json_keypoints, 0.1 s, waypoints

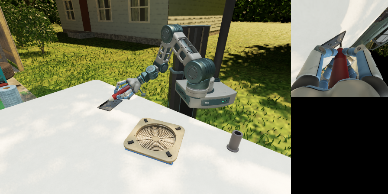R -29 -516 70, 13 -87 -48, -1 -48 88, 26, tips 0 -21 156, 24 0 156, 0 25 156, -22 0 157. Base. Camera 879 -498 523, -87 15 -47, 17 98 0
{"arm": {"points": [-44.9, -411.6, 127.1, -29.2, -504.7, 49.5, -29.7, -527.1, 90.2], "thumb": [0.0, -20.6, 156.4], "index": [24.4, 0.0, 156.4], "middle": [0.0, 24.8, 155.5], "ring": [-21.7, 0.0, 156.8]}, "base": [0.0, 0.0, 0.000]}

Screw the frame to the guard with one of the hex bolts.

{"arm": {"points": [-44.8, -413.7, 131.0, -18.1, -509.3, 61.9, -37.4, -524.0, 81.8], "thumb": [-1.0, 0.6, 144.7], "index": [-11.7, -2.0, 132.4], "middle": [-7.0, -10.1, 133.6], "ring": [17.2, -2.0, 128.8]}, "base": [0.0, 0.0, -0.001]}
